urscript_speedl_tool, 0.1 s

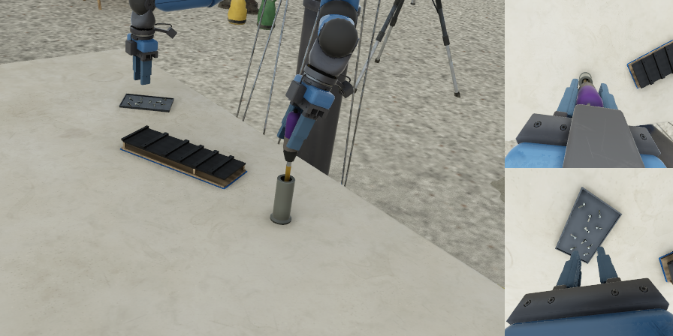R -262 648 1670, 0 100 0, 62 0 -78, 30. L 128 537 1118, -31 94 -13, -38 0 93, 38. Base. Camera 735, 5 48 88, 100 -9 0

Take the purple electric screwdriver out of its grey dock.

speedl(in_tool([0.000, 0.000, 0.000, 0.00, 0.00, 0.00]), a=5) # right
rq_move(172) # right
speedl(in_tool([0.063, 0.004, -0.160, 0.02, -0.01, -0.02]), a=5) # left
rq_move(180) # left
set_base([0.000, 0.000, 0.00])
